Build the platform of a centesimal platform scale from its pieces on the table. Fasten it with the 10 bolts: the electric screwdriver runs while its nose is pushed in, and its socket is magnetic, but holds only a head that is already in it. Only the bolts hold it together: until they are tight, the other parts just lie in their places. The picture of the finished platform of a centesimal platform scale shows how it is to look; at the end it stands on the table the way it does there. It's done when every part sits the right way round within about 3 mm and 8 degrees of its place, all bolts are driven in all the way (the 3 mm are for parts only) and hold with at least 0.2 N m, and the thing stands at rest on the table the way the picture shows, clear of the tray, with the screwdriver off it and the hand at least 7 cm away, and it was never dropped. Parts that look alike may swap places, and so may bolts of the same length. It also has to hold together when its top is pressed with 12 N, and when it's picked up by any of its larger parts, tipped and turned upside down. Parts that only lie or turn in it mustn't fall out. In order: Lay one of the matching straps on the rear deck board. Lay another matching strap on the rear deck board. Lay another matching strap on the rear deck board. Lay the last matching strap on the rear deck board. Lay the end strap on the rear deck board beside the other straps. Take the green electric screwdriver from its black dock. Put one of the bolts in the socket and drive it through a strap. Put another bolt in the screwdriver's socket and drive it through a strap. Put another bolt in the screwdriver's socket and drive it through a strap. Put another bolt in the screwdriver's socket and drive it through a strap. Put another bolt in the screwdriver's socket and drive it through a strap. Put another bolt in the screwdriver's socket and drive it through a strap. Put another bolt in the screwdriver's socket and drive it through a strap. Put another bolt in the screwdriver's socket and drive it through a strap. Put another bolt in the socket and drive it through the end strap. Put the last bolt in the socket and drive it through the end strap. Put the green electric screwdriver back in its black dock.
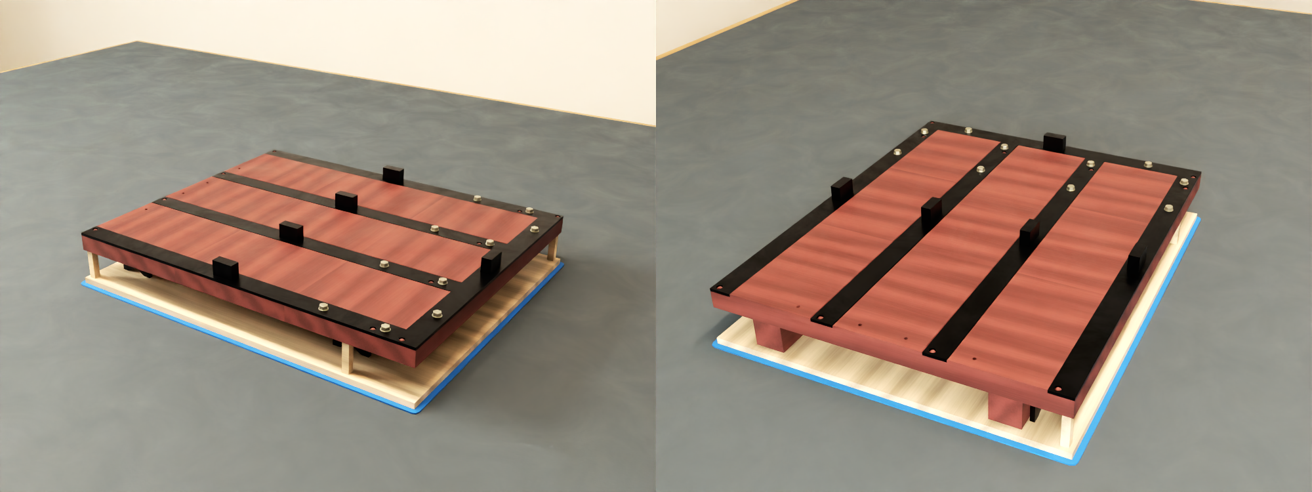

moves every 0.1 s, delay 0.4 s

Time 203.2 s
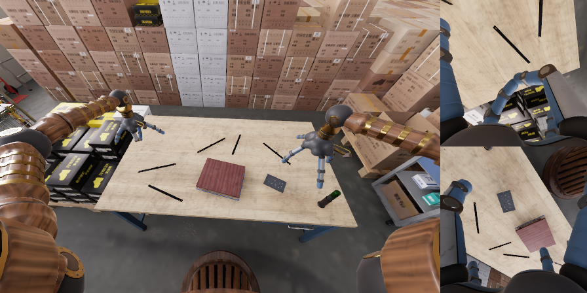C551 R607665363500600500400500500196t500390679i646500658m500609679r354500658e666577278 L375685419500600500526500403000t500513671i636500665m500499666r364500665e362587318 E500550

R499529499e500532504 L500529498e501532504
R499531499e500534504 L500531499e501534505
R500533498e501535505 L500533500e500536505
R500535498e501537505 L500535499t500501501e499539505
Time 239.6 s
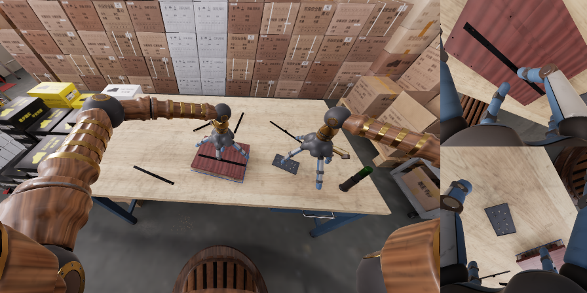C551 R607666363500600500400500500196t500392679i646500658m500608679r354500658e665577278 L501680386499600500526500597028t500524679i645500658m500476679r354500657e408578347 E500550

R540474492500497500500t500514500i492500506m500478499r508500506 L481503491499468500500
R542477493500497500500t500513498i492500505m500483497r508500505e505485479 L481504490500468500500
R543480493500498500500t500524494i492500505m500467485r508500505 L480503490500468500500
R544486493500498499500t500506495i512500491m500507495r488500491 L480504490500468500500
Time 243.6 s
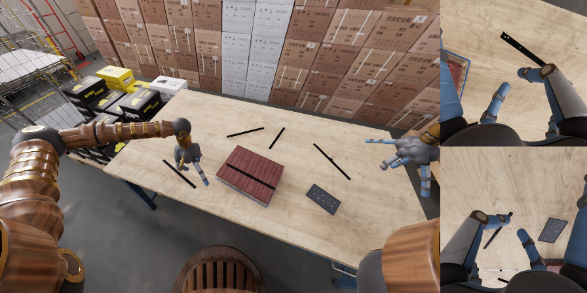C551 R697659350500600499402500480028t500477678i646500657m500524679r354500657e671573255 L460684367500600499423499436029t500524679i645500658m500476679r354500657e365590322 E500550

hold
hold
hold
hold
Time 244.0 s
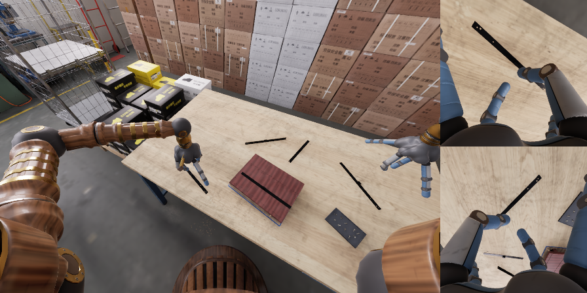C551 R697659350500600499402500480028t500477678i646500657m500524679r354500657e672573249 L460684366500600499423499436029t500524679i645500658m500476679r354500657e367590322 E500550

hold
hold
hold
hold
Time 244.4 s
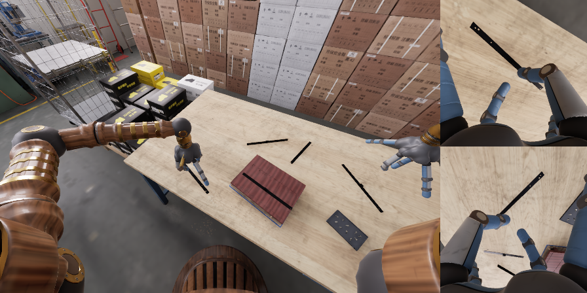C551 R697658351500600500402500480028t500477678i646500657m500524679r354500657e672574251 L460683367500600499423499436029t500524679i645500658m500476679r354500657e368590324 E500550

hold
hold
hold
hold
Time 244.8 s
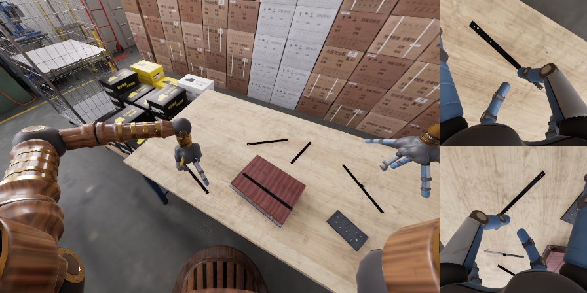C551 R697659350500600499402500480028t500477678i646500657m500524679r354500657e672574250 L460684367500600499423499436029t500524679i645500658m500476679r354500657e368590323 E500550

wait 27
R499499499
R499508499 L498503498
R498520498 L497507497
R497532497 L497506498
R497540498e497522505 L498502499501500500500
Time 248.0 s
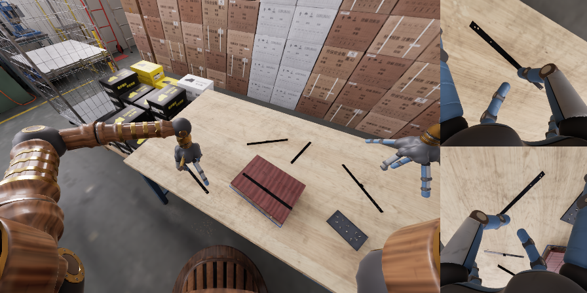C551 R697659350500600499402500480028t500477678i646500657m500524679r354500657e672574250 L460684367500600499423499436029t500524679i645500658m500476679r354500657e368590324 E500550

R497540498
R498535497
R498526498
R498517498e498509504
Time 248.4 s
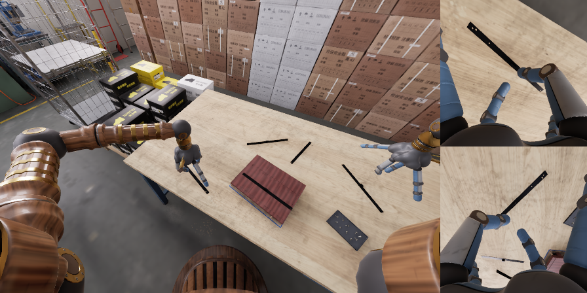C551 R697672350500600499402500480028t500477678i646500657m500524679r354500657e671581251 L459686366500600500423500436029t500524679i645500658m500476679r354500657e367591323 E500550

R498509498
hold
hold
hold
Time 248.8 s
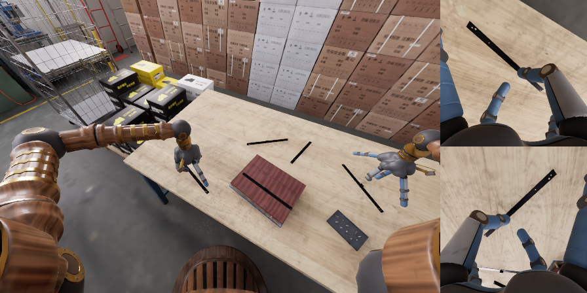C551 R696684349500600499402500480028t500477678i646500657m500524679r354500657e670587252 L459686366500600500423500436029t500524679i645500658m500476679r354500657e367591323 E500550

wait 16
R499502499
R499509500
R498517501
R498524501
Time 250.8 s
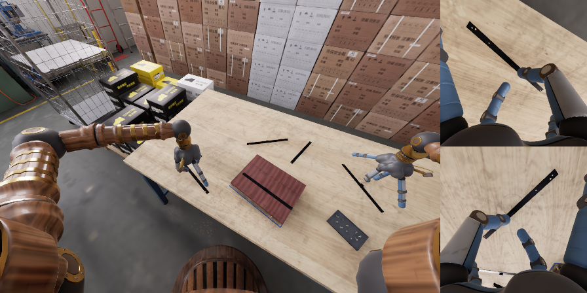C551 R696685349500600499402500480028t500477678i646500657m500524679r354500657e670588252 L459685366500600500423500436029t500524679i645500658m500476679r354500657e367591323 E500550

R498526501e495514509
R498524500
R498519500
R499514499
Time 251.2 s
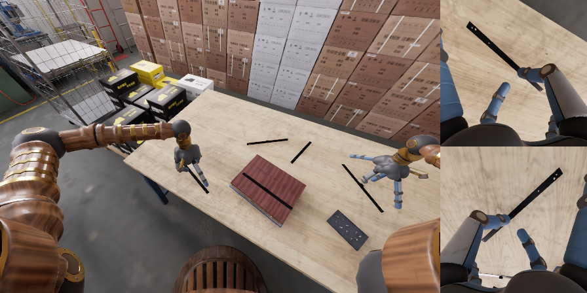C551 R696691350500600499402500480028t500477678i646500657m500524679r354500657e669591253 L459685366500600500423500436029t500524679i645500658m500476679r354500657e367591323 E500550

R499508499
R499503499
hold
Rt500504500m500496500
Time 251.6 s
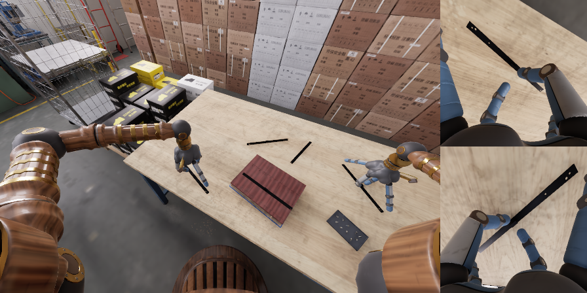C551 R696702350500600499402500480028t500477678i646500657m500524679r354500657e667597255 L459686366500600500423500436029t500524679i645500658m500476679r354500657e367591323 E500550

Rm500495500
Rt500504500
Rt500504500m500494499
Rt500504501m500494500
Rt500504501
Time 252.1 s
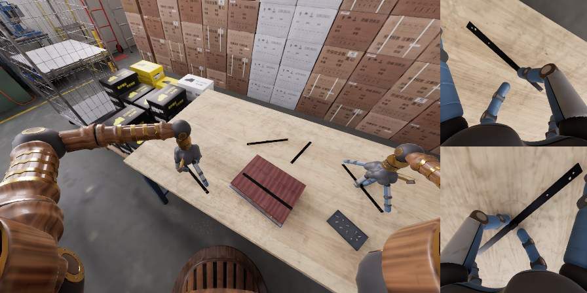C551 R695704350500600499402500480025t500479678i646500657m500523679r354500657e667598256 L459686366500600500423500436029t500524679i645500658m500476679r354500657e367591323 E500550

Rt500505500m500495500
Rt500506499m500494499
Rt500502499m500493499
Rm500494500
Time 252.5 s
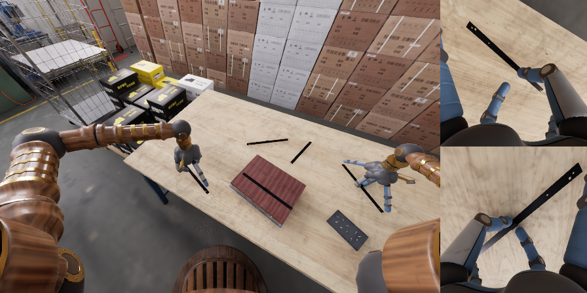C551 R696703350500600499402500480014t500484679i646500657m500517679r354500657e667598256 L459686366500600500423500436029t500524679i645500658m500476679r354500657e367591323 E500550

Rt500502499m500497499
Rt500507497i496500503m500493495r503500503
Rt500511494i493500506m500488491r507500506
Rt500511494i492500506m500485490r507500506
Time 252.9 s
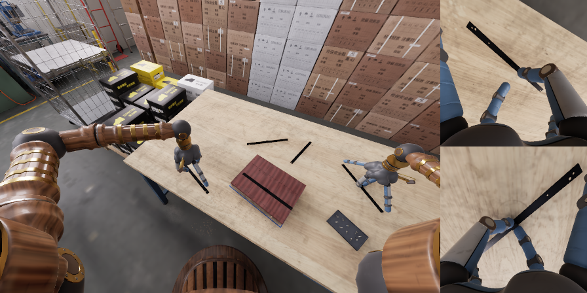C551 R696703350500600499402500480006t500488679i646500657m500513679r354500657e667598256 L459686366500600500423500436029t500524679i645500658m500476679r354500657e367591323 E500550

Ri492500506r508500506
Ri492500506r508500506
Ri492500505r508500506
Ri492500505r508500505
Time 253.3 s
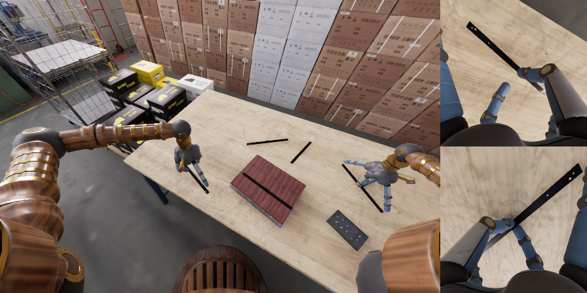C551 R696704350500600499402500480004t500489678i643500660m500512679r356500660e667598256 L459686366500600500423500436029t500524679i645500658m500476679r354500657e367591323 E500550

Ri492500505r508500505
Ri492500505r508500505
Ri492500505r508500505
Ri491500504r507500504
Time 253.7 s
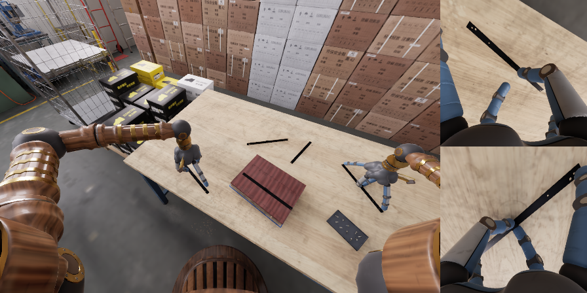C551 R696704350500600499402500480003t500489678i633500667m500512678r366500667e667598256 L459686366500600500423500436029t500524679i645500658m500476679r354500657e367591323 E500550

Ri492500504r504500502
Rr502500501
R499494499r502500501
R499484500
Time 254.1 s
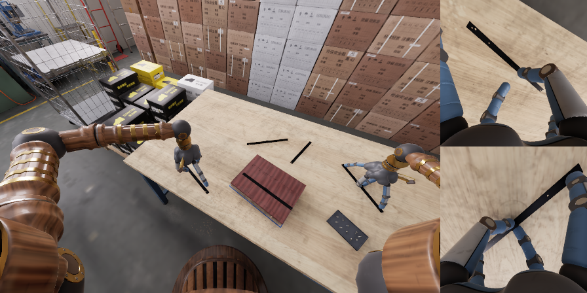C551 R696704350500600499402500480003t500489678i622500674m500512678r377500674e667598256 L459686366500600500423500436029t500524679i645500658m500476679r354500657e367591323 E500550

R495475501501502500500e504486498
R483471500501508500500
R471475500500516500500r501500500
R461485500500522500500
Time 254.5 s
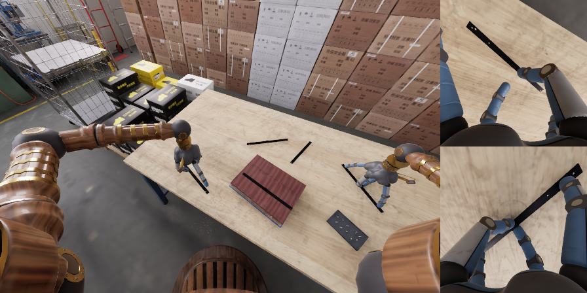C551 R695703350500600499402500480003t500489678i616500677m500512678r380500676e667598256 L459686366500600500423500436029t500524679i645500658m500476679r354500657e367591323 E500550

R454492501500524501500r501500500e499502498
R452495500499525501500r503500501
R452496500499526501500
R452496500500526501500e498509503
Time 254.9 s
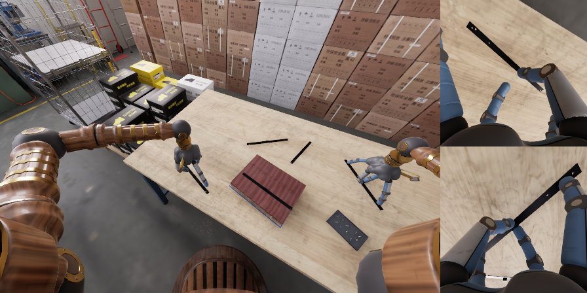C551 R687692351501600501400501497003t500489678i616500677m500512678r382500676e669593250 L459686366500600500423500436029t500524679i645500658m500476679r354500657e367591323 E500550

R452495501500526500500
R452496501500526501500
R453496501500526501500t500509495
R453495501499525501500e496512512
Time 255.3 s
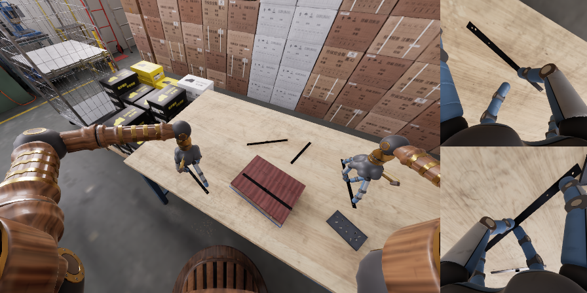C551 R668691351501600500405501531003t500489678i616500677m500512678r384500677e668596249 L459687366500600500423500436029t500524679i645500658m500476679r354500657e367592323 E500550

R452494502500525501500
R452495501500526500500
R453495499499526500500
R453495499500525501500e491517516
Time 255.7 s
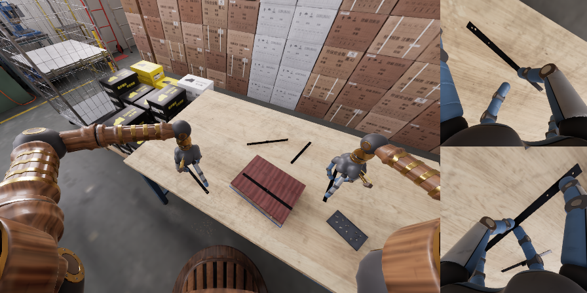C551 R645689352501600501428500570003t500489678i616500677m500512678r384500677e666601251 L459686366500600500423500436029t500524679i645500658m500476679r354500657e367591323 E500550

R452495499500525501500
R452496500500526501500
R452497500500526501500
R453496500500526500500
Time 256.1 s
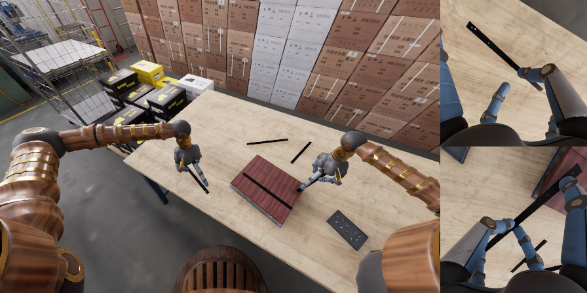C551 R627687352501600500457500590003t500489678i616500677m500512678r384500677e664607255 L459686366500600500423500436029t500524679i645500658m500476679r354500657e367591323 E500550

R453495500499525500500e482521525
R453495500499525500500e482518526
R454496500500526500500e487506529
R454496500500525500500e488503531
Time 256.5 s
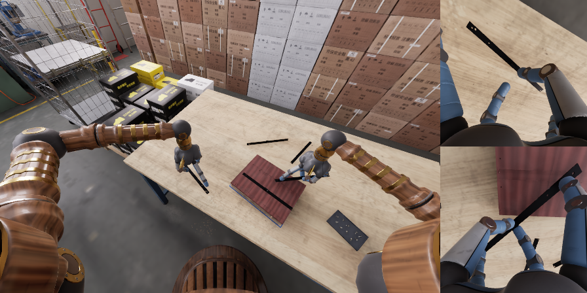C551 R606686352500600500496500600003t500489678i616500677m500512678r384500677e659616262 L460686366500600500423500436029t500524679i645500658m500476679r354500657e368591323 E500550

R461499500500523500500e489500528
R472506500501520501500e492501519
R484511499501516501500
R493512498500511501500
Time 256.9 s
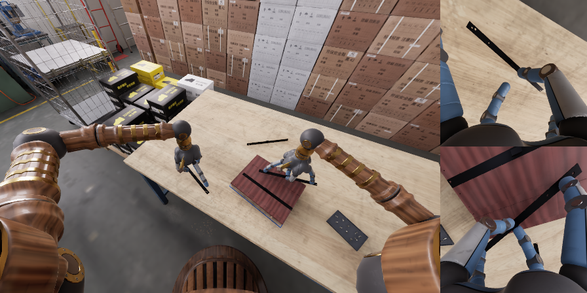C551 R583684352501600500539500592003t500489678i616500677m500512678r384500677e650624277 L460686366500600500423500436029t500524679i645500658m500476679r354500657e368591323 E500550

R499509499500507501500m499485492
R500504499
hold
hold
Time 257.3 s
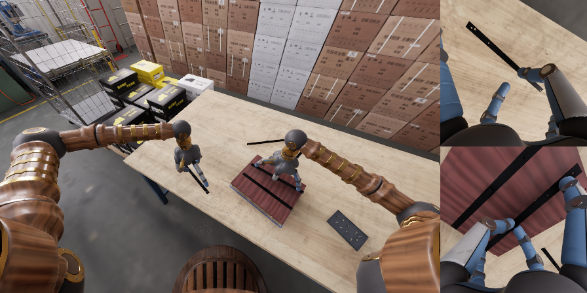C551 R572687352501600500564500577003t500489678i616500677m500512678r384500677e647626281 L460686366500600500423500436029t500524679i645500658m500476679r354500657e368591323 E500550

hold
hold
hold
hold
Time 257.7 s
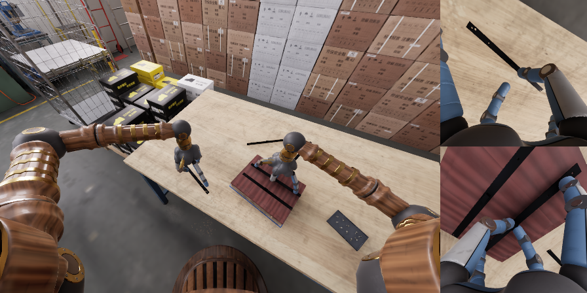C551 R572689353500600500567500574003t500489678i616500677m500511679r384500677e646628280 L460686366500600500423500436029t500524679i645500658m500476679r354500657e368591323 E500550

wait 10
Rm499486491
hold
hold
Rm500486491
hold
hold
hold
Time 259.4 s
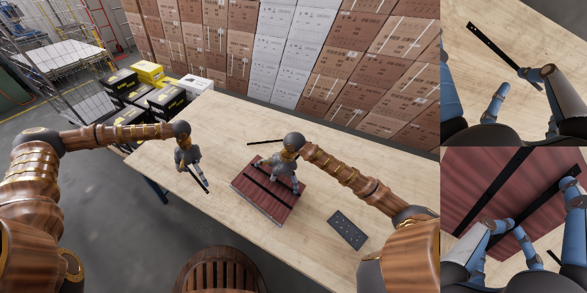C551 R572689353500600500567500574003t500489678i616500677m500511679r384500677e646628280 L460686366500600500423500436029t500524679i645500658m500476679r354500657e368591323 E500550

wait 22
Rm499486492
hold
hold
hold
hold
hold
hold
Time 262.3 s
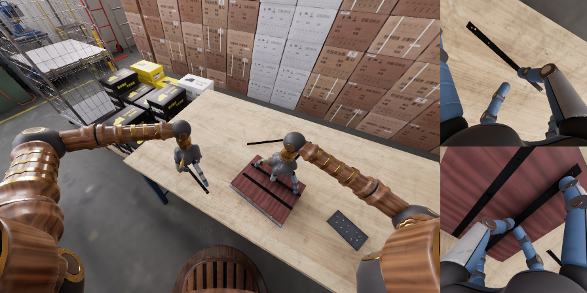C551 R572689353500600500567500574003t500489678i616500677m500511679r384500677e646628280 L460686366500600500423500436029t500524679i645500658m500476679r354500657e368591323 E500550

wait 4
R500501500
R501505501500501500500
R502506501
R501505500500501500500
R500503500
hold
Rt500504498m500494497
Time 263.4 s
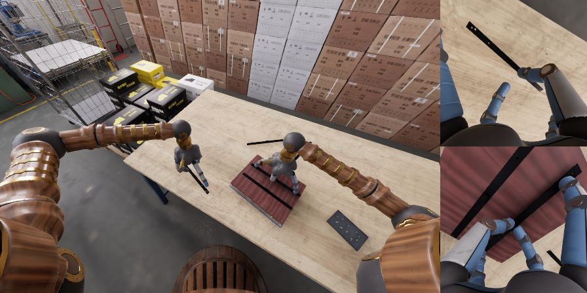C551 R572690353500600500567500574003t500489678i616500677m500511679r384500677e646628280 L460686366500600500423500436029t500524679i645500658m500476679r354500657e368591323 E500550

Rt500499500m500501500
hold
Rt500499500m500502500
hold
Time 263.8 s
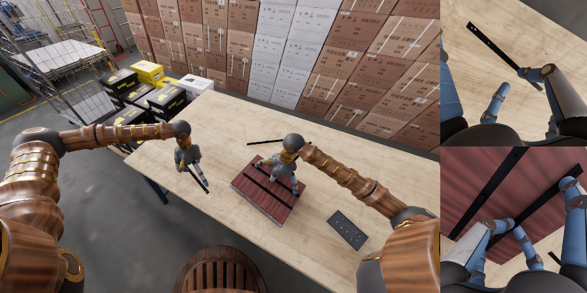C551 R573692353500600500568500573004t500488679i616500677m500512679r384500677e646629279 L460686366500600500423500436029t500524679i645500658m500476679r354500657e368591323 E500550

Rm500500499
Rt500497500m500503500
hold
Rt500496499m500502500
hold
Rt500499500
R499500498t500501500
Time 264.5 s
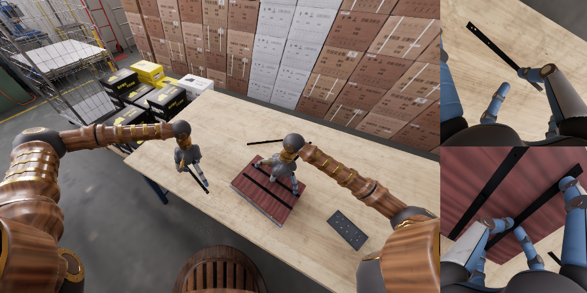C551 R573692353500600500568500573009t500486679i616500677m500514678r384500677e646629279 L460686366500600500423500436029t500524679i645500658m500476679r354500657e368591323 E500550

hold
R498499498t500501500
R497499497t500499501i523500486m500501501r477500486
Rt500499501
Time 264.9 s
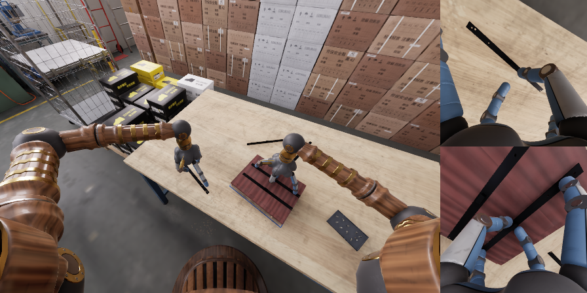C551 R573692353500600500568500573012t500484678i616500677m500515678r384500677e646629279 L460686366500600500423500436029t500524679i645500658m500476679r354500657e368591323 E500550

R499499498i519500488r480500488
R499500497i512500491r488500491
Ri509500493r491500493e500497503
hold
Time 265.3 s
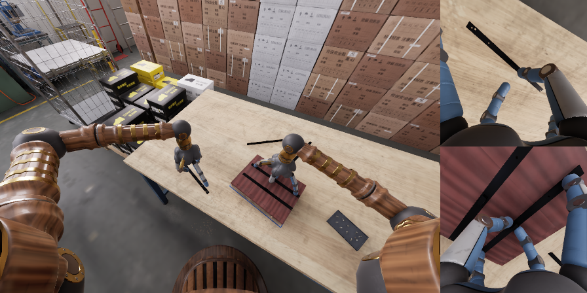C551 R572692353500600500568500573013t500484679i632500668m500516679r368500668e645629279 L460686366500600500423500436029t500524679i645500658m500476679r354500657e368591323 E500550

R500498500t500499500m499501500
R501497501
R502491502t500497500i501500499m500503500
R501483501t500499500m500501500
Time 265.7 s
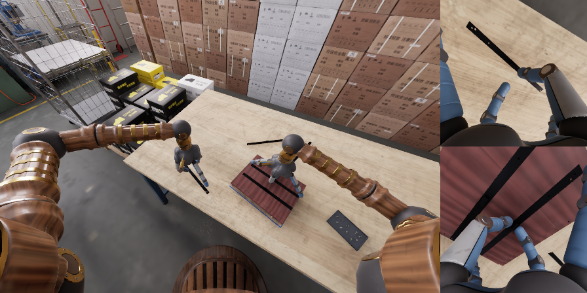C551 R572692352500600500568500574014t500484679i644500659m501516679r354500658e646628279 L460686366500600500423500436029t500524679i645500658m500476679r354500657e368591323 E500550

R500478499t500495500m500505500
R500477499t500498500m500501500e505485510
R500481499t500495500m500505500e507481511
R500486499t500497500
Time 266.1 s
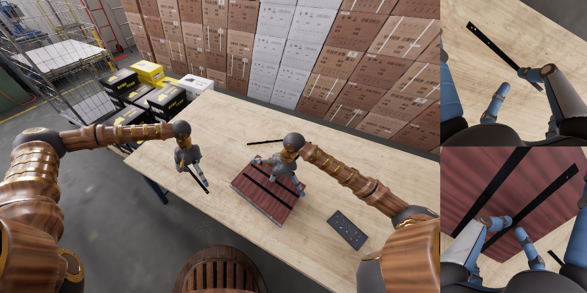C551 R572689353500600500568500573017t500482679i645500658m500518679r353500657e646628280 L460686366500600500423500436029t500524679i645500658m500476679r354500657e368591323 E500550

R500491499
hold
hold
hold
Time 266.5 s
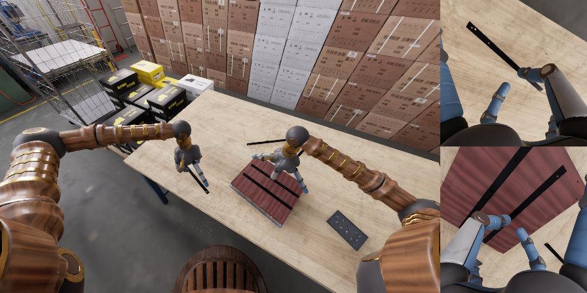C551 R573681353500600500568500573025t500477679i646500657m500521679r353500657e649622283 L460686366500600500423500436029t500524679i645500658m500476679r354500657e368591323 E500550

hold
R499499499
hold
hold
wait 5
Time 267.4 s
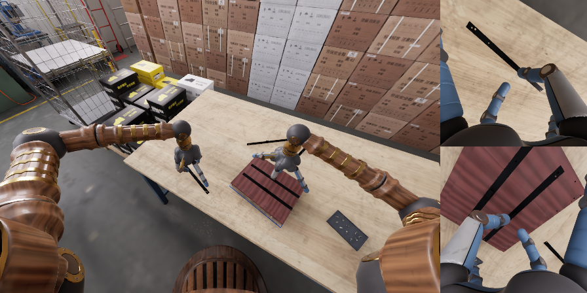C551 R572679353500600500568500573028t500476679i646500657m500524679r353500657e649621283 L460686366500600500423500436029t500524679i645500658m500476679r354500657e368591323 E500550

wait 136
L500502499
L500510499
L500518498500499500500
L500525499
L501527499e506515500
L501525498
L500520498
L500515499
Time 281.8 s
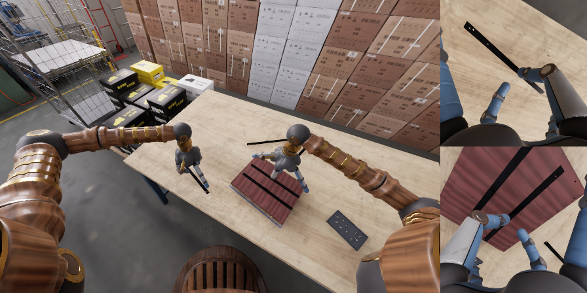C551 R572679353500600500568500573028t500476679i646500657m500524679r353500657e649621283 L460692366500600500424499435029t500524679i645500658m500476679r354500657e369596322 E500550

L499509500
L499504499
hold
hold
